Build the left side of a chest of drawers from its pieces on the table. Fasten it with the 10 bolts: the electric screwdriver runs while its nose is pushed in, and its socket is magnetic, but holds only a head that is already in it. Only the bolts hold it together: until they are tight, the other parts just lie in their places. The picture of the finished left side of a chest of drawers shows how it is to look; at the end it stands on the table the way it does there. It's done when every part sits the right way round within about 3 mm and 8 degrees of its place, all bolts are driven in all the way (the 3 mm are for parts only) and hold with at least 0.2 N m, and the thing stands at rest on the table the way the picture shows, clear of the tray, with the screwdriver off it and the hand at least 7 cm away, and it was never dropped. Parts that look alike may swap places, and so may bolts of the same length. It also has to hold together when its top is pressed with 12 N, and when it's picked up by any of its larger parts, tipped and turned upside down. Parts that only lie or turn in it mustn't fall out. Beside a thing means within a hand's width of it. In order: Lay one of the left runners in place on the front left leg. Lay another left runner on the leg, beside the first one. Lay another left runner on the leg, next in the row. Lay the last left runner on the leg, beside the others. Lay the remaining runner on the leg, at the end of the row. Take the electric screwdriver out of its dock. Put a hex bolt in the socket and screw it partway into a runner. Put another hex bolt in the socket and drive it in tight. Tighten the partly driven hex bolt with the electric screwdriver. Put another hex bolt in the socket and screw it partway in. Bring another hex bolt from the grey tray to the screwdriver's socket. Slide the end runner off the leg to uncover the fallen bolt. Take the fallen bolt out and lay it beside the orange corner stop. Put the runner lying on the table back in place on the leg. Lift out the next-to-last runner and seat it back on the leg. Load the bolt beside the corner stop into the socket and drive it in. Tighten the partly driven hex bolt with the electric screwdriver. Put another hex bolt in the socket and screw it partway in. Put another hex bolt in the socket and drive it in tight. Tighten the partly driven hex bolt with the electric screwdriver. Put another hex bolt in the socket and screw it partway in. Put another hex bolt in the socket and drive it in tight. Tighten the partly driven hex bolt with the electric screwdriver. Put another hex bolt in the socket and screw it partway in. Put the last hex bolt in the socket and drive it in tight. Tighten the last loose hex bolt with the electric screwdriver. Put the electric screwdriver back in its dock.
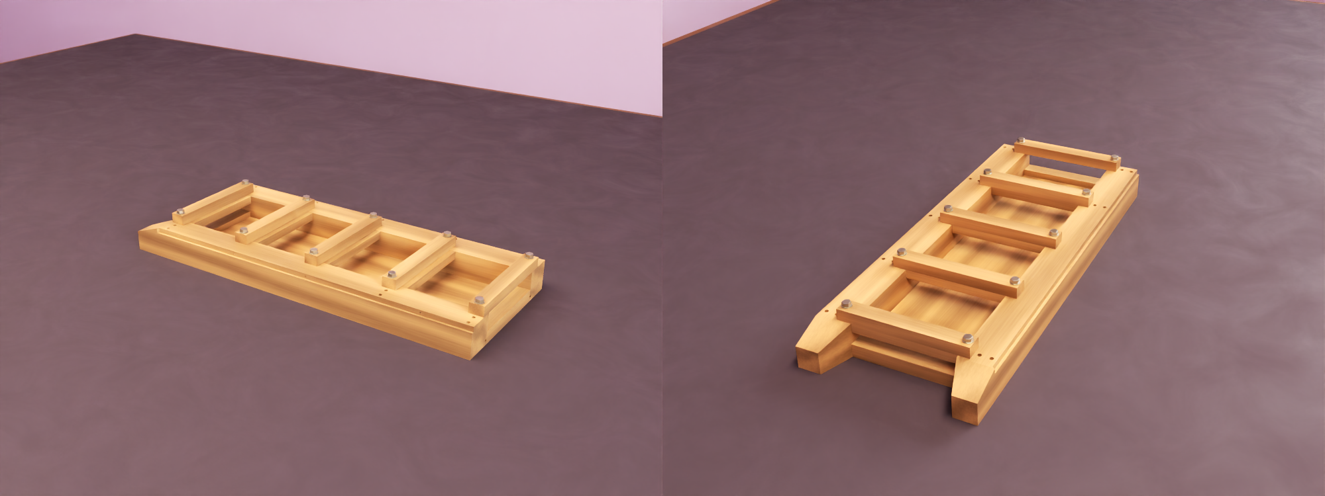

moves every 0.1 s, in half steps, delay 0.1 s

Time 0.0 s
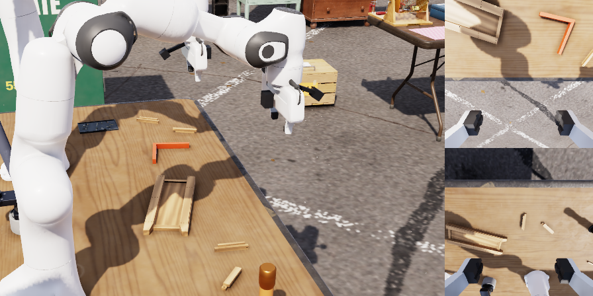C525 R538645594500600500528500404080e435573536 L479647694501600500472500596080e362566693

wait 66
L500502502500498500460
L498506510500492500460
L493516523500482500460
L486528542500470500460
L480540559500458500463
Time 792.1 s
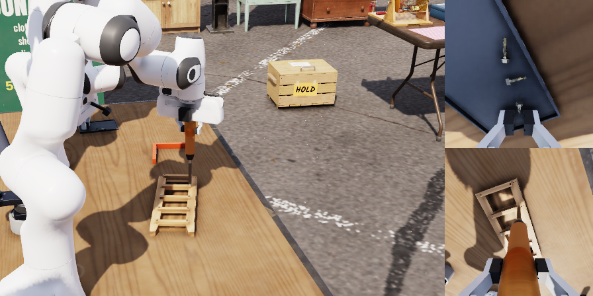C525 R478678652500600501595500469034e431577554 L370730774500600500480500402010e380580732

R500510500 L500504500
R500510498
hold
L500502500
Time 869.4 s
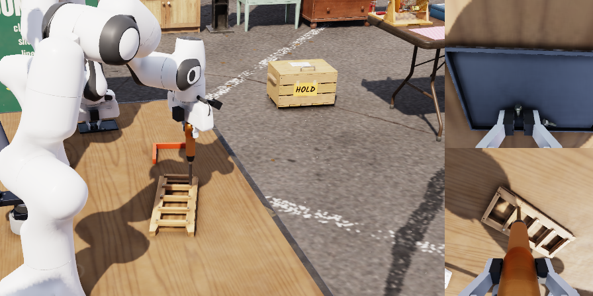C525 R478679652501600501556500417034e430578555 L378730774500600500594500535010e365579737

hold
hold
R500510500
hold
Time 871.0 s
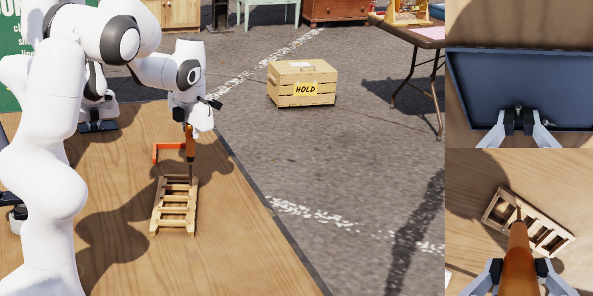C525 R478679652501600500556500417034e430578555 L378730774500600500594500535010e365579737

hold
hold
R500510500
hold
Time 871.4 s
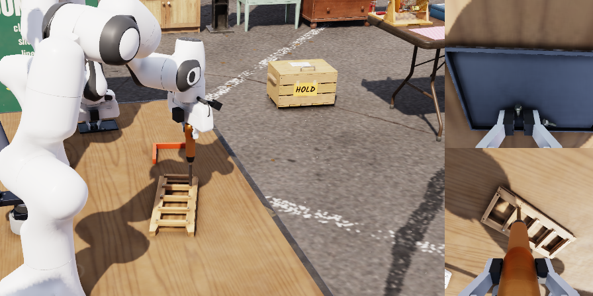C525 R478680652501600501556500417034e430578555 L378730774500600500594500535010e365579737

hold
hold
hold
hold
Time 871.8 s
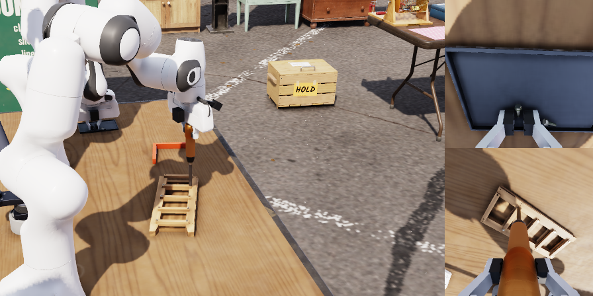C525 R478680652501600501556500417034e430578555 L378730774500600500594500535010e365579737

hold
hold
hold
R500510500
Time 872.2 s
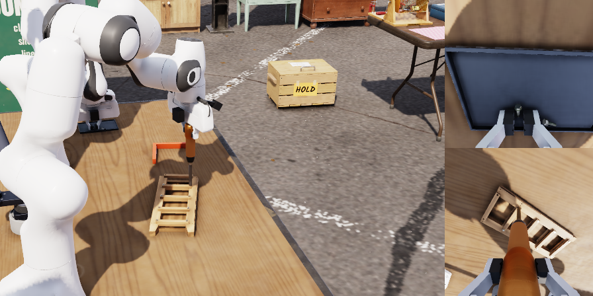C525 R478680652501600501556500417034e430578555 L378730774500600500594500535010e365579737

hold
hold
R500510498502500498500
hold
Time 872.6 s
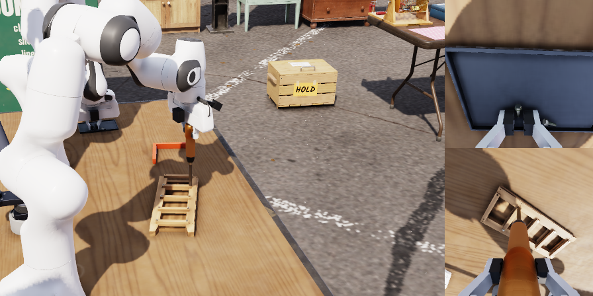C525 R478680652501600501556500417034e430578555 L378730774500600500594500535010e365579737

R500510500
hold
hold
hold
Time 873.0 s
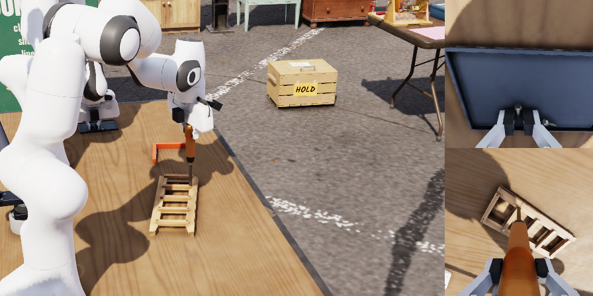C525 R478680652501600501556500417034e430578555 L378730774500600500594500535010e365579737

hold
hold
hold
Le455508520
hold
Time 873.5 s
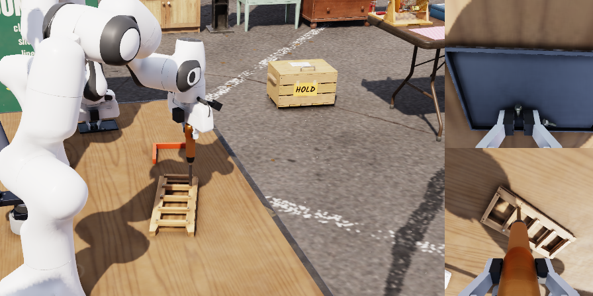C525 R478680652501600501556500417034e430578555 L379730774500600500594500535010e364579737

hold
L494502499
hold
L500502500
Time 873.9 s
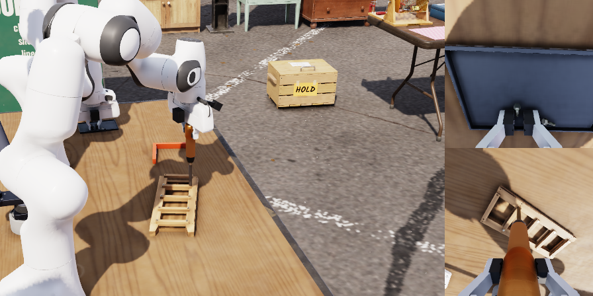C525 R478680652501600501556500417034e430578555 L378730773500600500594500535010e360580739

hold
L500502500
hold
hold
L500500500
L500498500
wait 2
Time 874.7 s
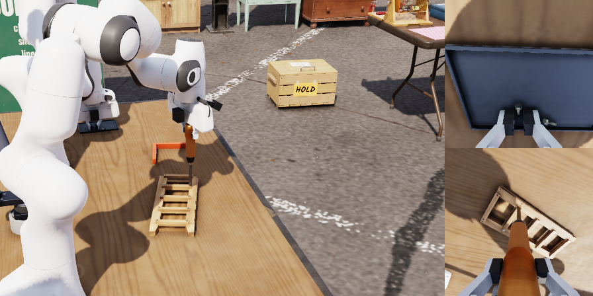C525 R478680652501600501556500417034e430578555 L378730773500600500594500535010e359579738

hold
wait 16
L500500500500500500490
hold
hold
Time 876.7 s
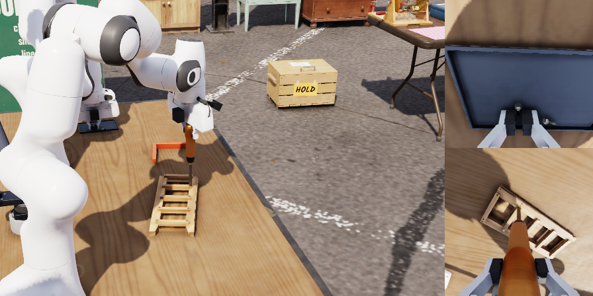C525 R478680652501600501556500417034e430578555 L378730774500600500594500535002e359579738

L500496500
L500490500
L500480500
L500472500
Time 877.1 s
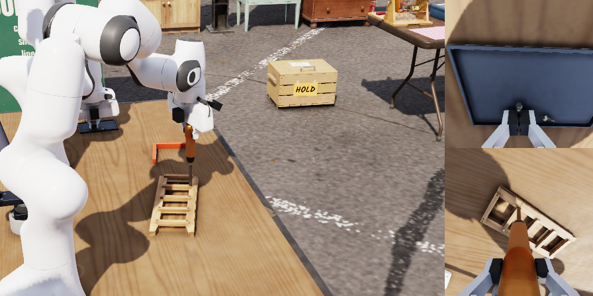C525 R478680652501600501556500417034e430578555 L378728774500600500594500535002e358578736

L500480500
L500492500
hold
hold
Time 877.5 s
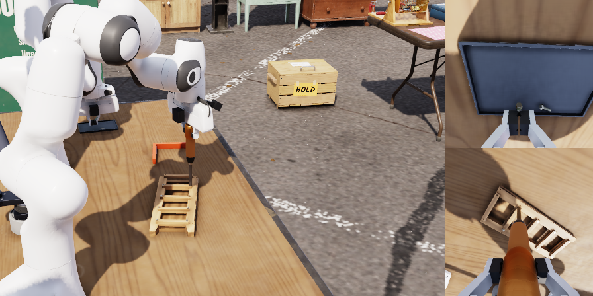C525 R478680652501600501556500417034e430578555 L378725774500600500594500535002e356576732

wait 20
R497506504500500498500 L500498500500498500500
R494498511495500495500 L502494500
R487494526487500491500 L510490502496494499500
R479502543478500488500 L526484505492484500500
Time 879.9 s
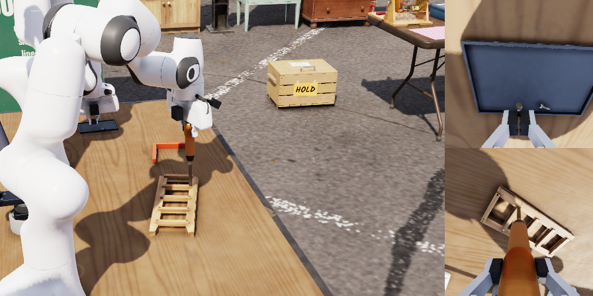C525 R477679655504600494556493417034e430579558 L379724774500600499593500537002e356575731

R473504554472500484500 L543482508487474502500
R473508558470498484500 L563482512481464502500
R475514554470498484500 L577482511475454505500
R476518550469500484500 L589484505472450507500
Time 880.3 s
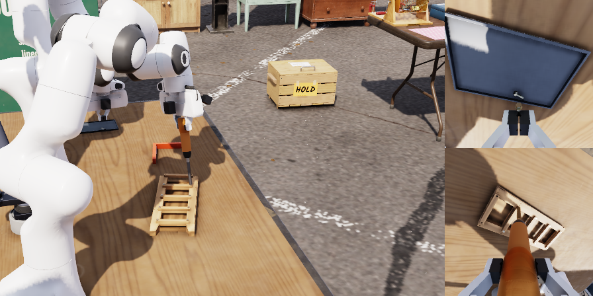C525 R472681666516594471554467422034e431590573 L391720776500599486579509561002e358574729

R478514541474500487500 L592486499472450509500
R485506524485498491500 L593488495473450513500e514520535
R497496507494500497500 L590488489473450515500
R497488506 L588488478472450517500
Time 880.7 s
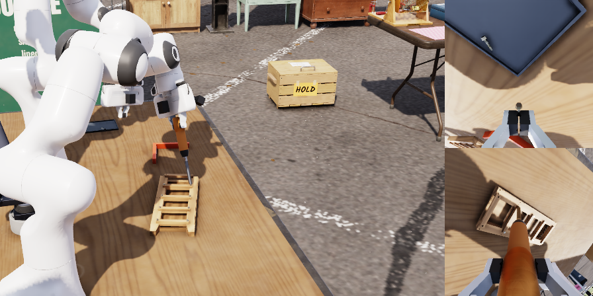C525 R469683671522589459551454428034e429599582 L411718775500594466549530582002e362578736

R495480507502498502500 L585486470472452519500
R491468513503492507500 L586486464471454523500
R490454518506486511500 L587484462473454525500
R489444526509478516500 L582484455472456527500
